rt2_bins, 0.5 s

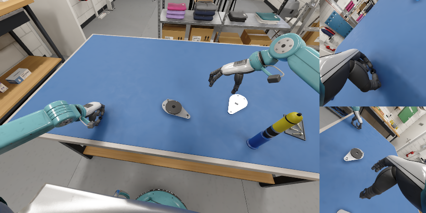R 596 -193 908, 1 0 -100, 34 94 0, 80, tips 16 1 126, 21 95 126, 4 97 125. L 443 352 755, 0 0 -100, -100 -1 0, 12, tips 17 -28 106, 18 -65 107, 7 -44 74. Base. Head 9 53. Camera 162 12 1300, 59 10 -80, 16 -99 0

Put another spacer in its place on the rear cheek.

0 128 128 128 128 128 128 41 128 128 128 128 128 128 128 128 128 128 128 128 128 128 128 246 128 123 127 129 132 126 128 128 126 128 128 128 128 128
